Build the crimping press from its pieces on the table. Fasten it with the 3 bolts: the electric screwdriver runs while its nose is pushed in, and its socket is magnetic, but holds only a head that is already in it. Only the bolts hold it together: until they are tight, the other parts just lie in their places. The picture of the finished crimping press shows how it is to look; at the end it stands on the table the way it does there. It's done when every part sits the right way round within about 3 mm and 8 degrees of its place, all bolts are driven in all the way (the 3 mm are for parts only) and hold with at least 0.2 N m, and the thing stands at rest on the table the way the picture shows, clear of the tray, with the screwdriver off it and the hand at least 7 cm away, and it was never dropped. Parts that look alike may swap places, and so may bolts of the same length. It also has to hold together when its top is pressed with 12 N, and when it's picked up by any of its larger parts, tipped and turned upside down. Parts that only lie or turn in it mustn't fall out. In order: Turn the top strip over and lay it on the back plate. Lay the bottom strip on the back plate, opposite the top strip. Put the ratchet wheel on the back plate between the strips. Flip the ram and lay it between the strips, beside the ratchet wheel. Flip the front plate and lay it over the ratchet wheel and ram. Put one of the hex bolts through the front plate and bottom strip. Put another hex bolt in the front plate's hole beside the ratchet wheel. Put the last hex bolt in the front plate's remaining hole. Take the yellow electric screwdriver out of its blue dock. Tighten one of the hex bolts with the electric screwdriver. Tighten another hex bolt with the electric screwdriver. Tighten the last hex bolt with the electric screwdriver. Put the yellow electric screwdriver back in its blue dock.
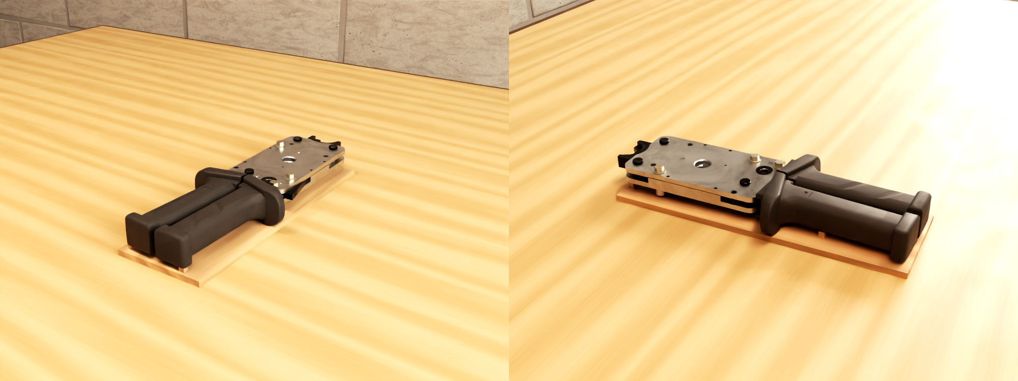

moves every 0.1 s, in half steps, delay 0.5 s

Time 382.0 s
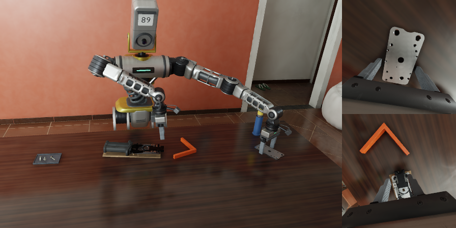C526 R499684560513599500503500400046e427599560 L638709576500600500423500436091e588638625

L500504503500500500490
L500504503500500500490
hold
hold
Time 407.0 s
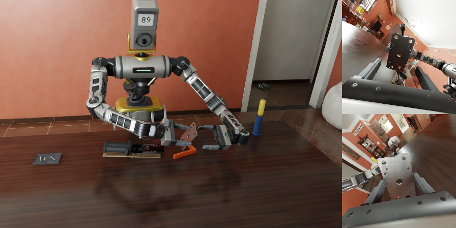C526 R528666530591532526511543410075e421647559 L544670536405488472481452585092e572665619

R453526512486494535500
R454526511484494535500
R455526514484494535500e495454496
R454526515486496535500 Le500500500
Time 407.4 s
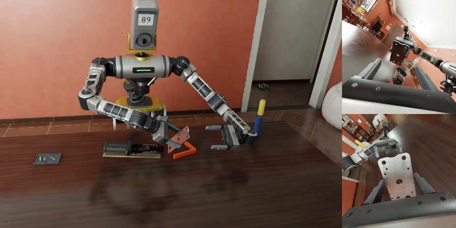C526 R517670530578558523503533406075e413637556 L553671539405488472481451585092e573662617

R452526514488494536500
R452526511488494536500
R453520510486494535500e512462501
R450522513487494538500 Le500500500
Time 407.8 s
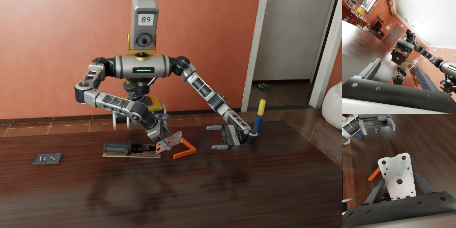C526 R507676533559579517499522403075e410629555 L554671539405488472481452585092e573662617

R450520513488492539500e517470500
R452518511488492536500 Le496488495
R452524511490494533500e516486502
R460516507491496528500
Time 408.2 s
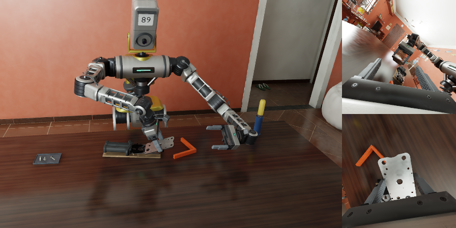C526 R497682535536593511498512401075e410621554 L554671539405488472481452585092e573662617

R478502503495498516500
R490502503
hold
hold
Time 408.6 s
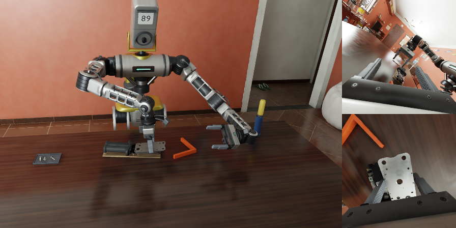C526 R486688538509600503501503400075e413615554 L554671539405488472481452585092e572660616

hold
hold
hold
hold
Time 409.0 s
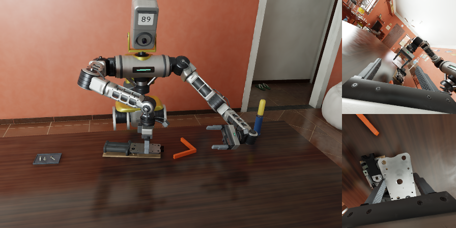C526 R482689538499600500502500400075e415613555 L554671539405488472481452585092e572661617

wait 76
R500500513
R500504527
R499506542
R498506553
R500508560
R500512560e504492501
R499520554
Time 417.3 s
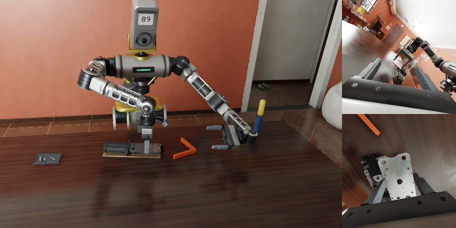C526 R482690540499600500502500400075e415613555 L554671539405488472481452585092e572661617

R499530544
R498534529
R499526512
R499514502
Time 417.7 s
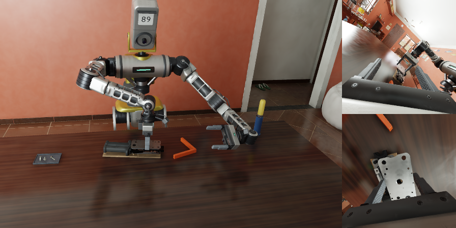C526 R482692551500600500502500400075e414612555 L554671539405488472481452585092e572661617

hold
hold
R500498500
hold
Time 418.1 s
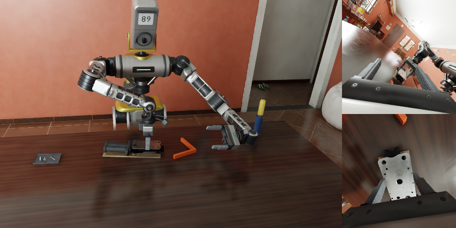C526 R481698559499600500502500400075e416614555 L554671539405488472481452585092e572661616

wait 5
R500500500
R500504500
R500506500
hold
hold
hold
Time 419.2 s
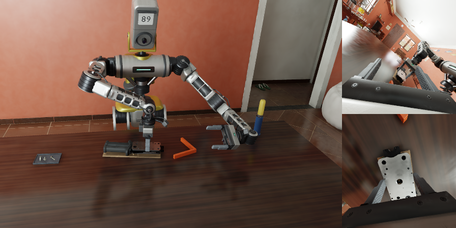C526 R481700559499600500502500400075e416615555 L554671539405488472481452585092e572661616

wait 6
R499504502
R498502503500498500500
hold
R500500497
hold
R500498503
R499498502499500502500
R496498499
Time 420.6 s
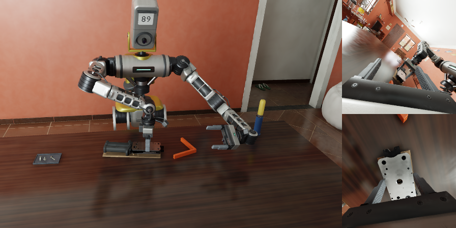C526 R481700559500600500502500400075e416616554 L554671539405488472481452585092e572661616

R498498499
R503498500
R502498501
R496496502
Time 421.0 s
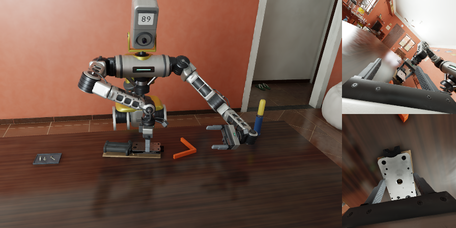C526 R481700559500600500502500400075e416616554 L554671539405488472481452585092e572661616

hold
R500498500
hold
R500500500
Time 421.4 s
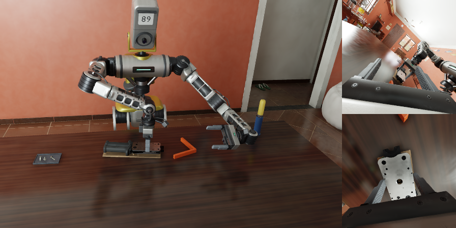C526 R481701559499600500502500400075e416616554 L554671539405488472481452585092e572661616

hold
hold
hold
hold
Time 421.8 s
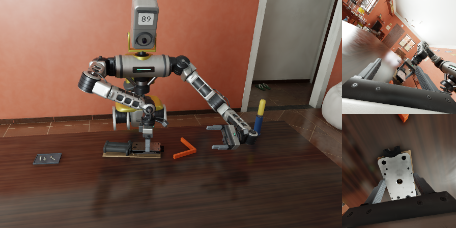C526 R481700559500600500502500400075e416616554 L554671539405488472481452585092e572661616

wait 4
R500498500
R500504500
R502508501
R502508501
R501508498
hold
hold
hold
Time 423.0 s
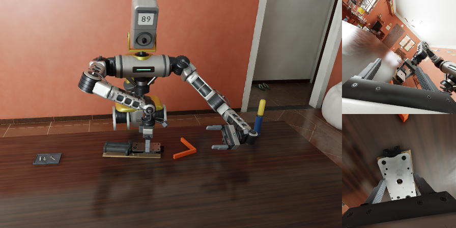C526 R481701559499600500502500400075e416616554 L554671539405488472481452585092e572661616

hold
hold
hold
hold
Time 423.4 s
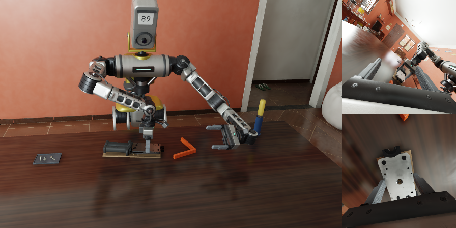C526 R481702559499600500502500400075e417617554 L554671539405488472481452585092e572661616

hold
R501508498500500500514
R501508498500500500507
hold
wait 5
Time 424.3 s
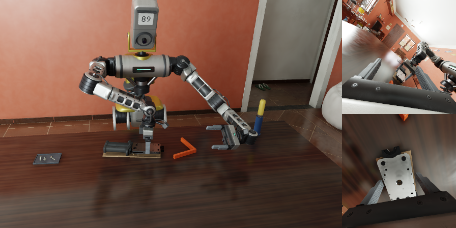C526 R482703559499600500502500400082e417618554 L554671539405488472481452585092e572661616

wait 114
R500490500 L500490503
R500474500e496478502 L498472506
R498454499 L498446513
R494440498500504500478 L497422518
R478434493500510500500 L497408520
R452434484500514500500 L494406521e520490527
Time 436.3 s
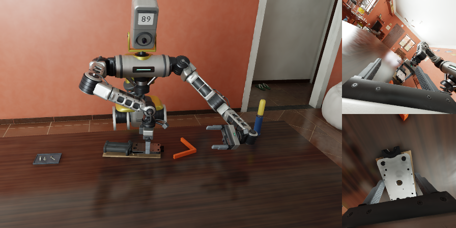C526 R482703559499600500502500400082e417617554 L554671539405488472481452585092e572661616

R431444475500516500500 L494404518
R414462471500516500500 L492406517
R407478467500516500500e409484521 L494420515e510490507
R406486469500516500500 L493442512
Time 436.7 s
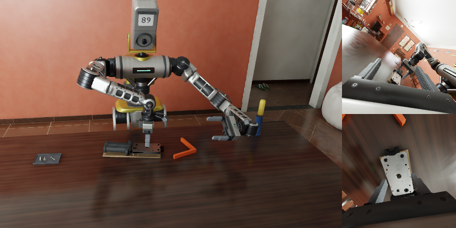C526 R481692559499600499500499400059e415612555 L553658542405489472480452585092e577662623

R406492469502516501500 L497470508e495506496
R402498467502516501500 L500488503
R402502464500516500500
R404504465500516500500e427510540
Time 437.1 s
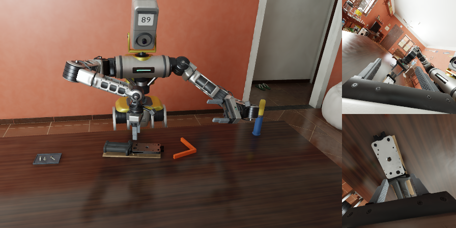C526 R465682553499600499489499401060e399605557 L552638546405489472480452585092e581659628

R404506465499516502500
R406506465499516502500 L500500500
R404508465502518501500
R401508465502518501500
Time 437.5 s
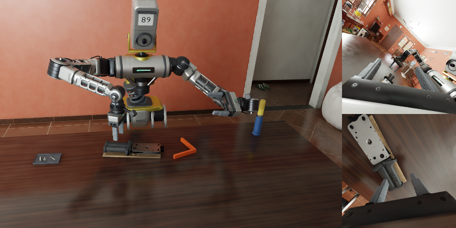C526 R444680546500600500477500403060e380605564 L551632547405489472481451585092e581659628

R400508467500516500500e458512543
R402506467499516502500
R405504466499516502500
R405502466499516502500
